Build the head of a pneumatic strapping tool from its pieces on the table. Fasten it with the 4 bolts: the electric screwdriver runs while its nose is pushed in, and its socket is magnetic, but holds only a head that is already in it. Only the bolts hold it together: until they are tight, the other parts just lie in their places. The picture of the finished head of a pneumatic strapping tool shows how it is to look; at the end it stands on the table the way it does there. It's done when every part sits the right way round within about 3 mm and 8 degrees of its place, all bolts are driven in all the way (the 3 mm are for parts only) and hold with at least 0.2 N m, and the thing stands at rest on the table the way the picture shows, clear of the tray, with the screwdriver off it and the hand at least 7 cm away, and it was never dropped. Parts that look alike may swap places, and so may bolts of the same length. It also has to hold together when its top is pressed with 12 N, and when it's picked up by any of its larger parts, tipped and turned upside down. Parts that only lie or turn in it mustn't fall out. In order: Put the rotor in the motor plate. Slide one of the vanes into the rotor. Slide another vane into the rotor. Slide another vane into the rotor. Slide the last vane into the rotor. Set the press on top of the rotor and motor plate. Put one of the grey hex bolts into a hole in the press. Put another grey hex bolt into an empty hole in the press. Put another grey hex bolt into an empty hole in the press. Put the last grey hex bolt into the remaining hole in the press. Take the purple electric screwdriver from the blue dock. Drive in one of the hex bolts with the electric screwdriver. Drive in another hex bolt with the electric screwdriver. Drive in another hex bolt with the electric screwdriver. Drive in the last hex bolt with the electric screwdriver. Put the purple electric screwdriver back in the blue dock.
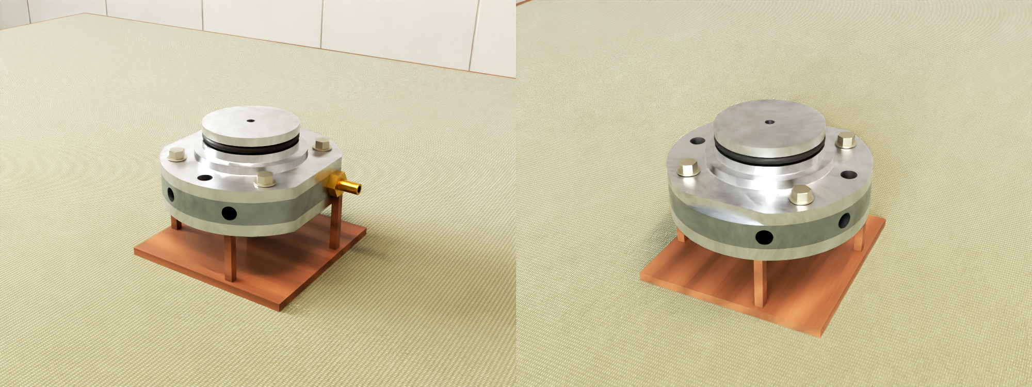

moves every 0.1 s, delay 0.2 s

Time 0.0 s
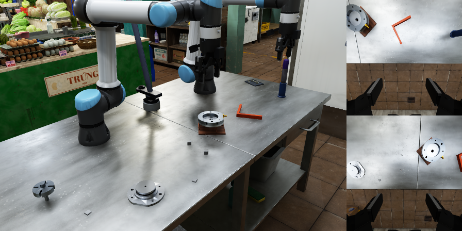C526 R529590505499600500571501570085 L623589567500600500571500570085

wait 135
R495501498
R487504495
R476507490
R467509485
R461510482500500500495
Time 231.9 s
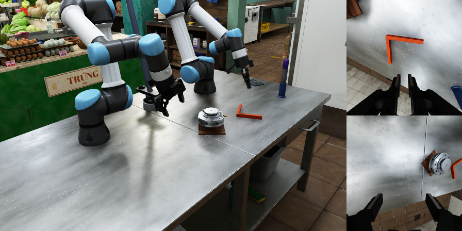C526 R494616499524594525568466565085 L599634609526593474521521596016

L533499538502486507500
L533500539502486507503
L534500541502485507500
L534501541502485506494
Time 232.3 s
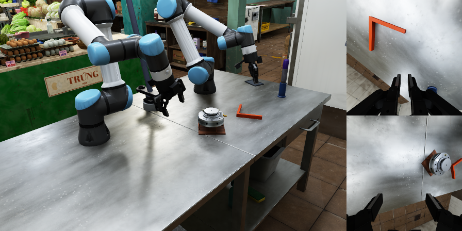C526 R494616499524594525568466565085 L613634626521596479498522598016

L535502540502486506500
L534503541503486506500
L531506543503485506500
L526509546503485506500
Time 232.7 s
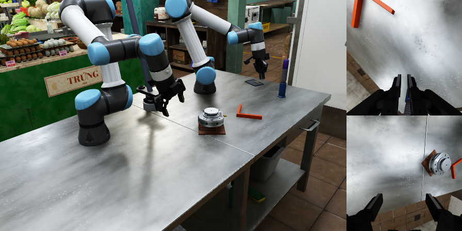C526 R494616499524594525568466565085 L628635646514598485472519594013

L521510546503486505500
L516515548504486505500
L510519548504487504503
L506522547503488504500
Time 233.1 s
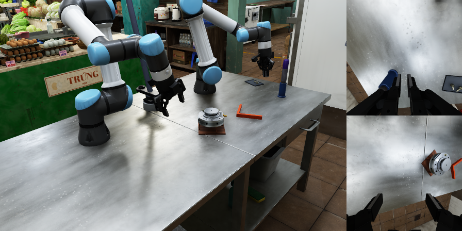C526 R494616499524594525568466565085 L637640667508599490451513586013

L505522549504489503494
L504522548504489503500
L505521548504490503500
L505520547503491503500
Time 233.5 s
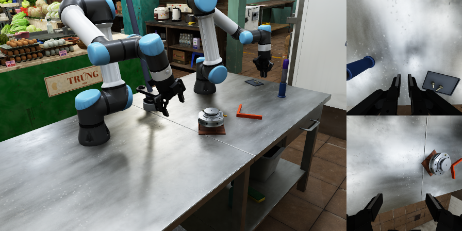C526 R494616499524594525568466565085 L639648685505600494438508578012

L505519545503492502500
L504517539503493502500
L503514530503495501500
L502511518502497500500
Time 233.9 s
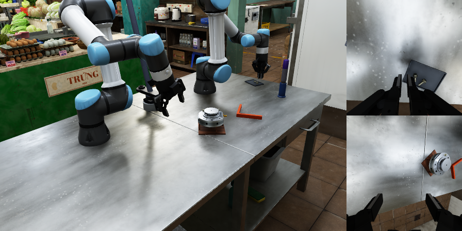C526 R494616498524594525568466565085 L640656705501600497428503569011

L501510508502498500500
L501508503
L500506501
hold
